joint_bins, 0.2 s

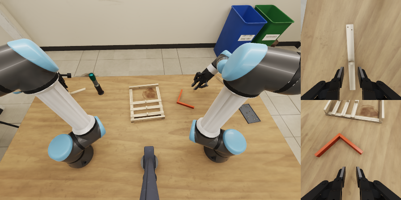R joints -24 10 120 108 66 45, 505 -362 89, -16 50 -85, 96 29 0, 26. L joints -39 13 118 131 90 72, 527 622 80, 0 -1 -100, -93 -36 1, 34. Camera -91 -2 850, 53 -2 -85, -3 -100 0

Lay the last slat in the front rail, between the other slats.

110 140 111 104 128 100 77 129 131 129 131 129 129 102
